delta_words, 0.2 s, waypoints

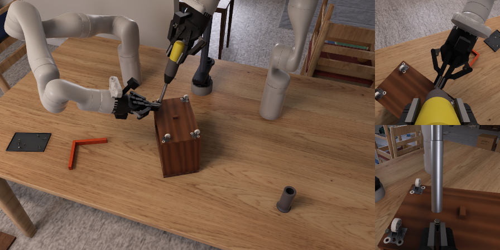R -116 739 814, 84 43 33, 37 0 -93, 2. L -29 548 847, -49 80 -34, -72 -16 67, 37. Camera 967, 0 71 70, 100 -1 0

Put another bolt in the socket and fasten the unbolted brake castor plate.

R right 1 up 1 away 1 close 1 L up 1 tipaway 0 close 11
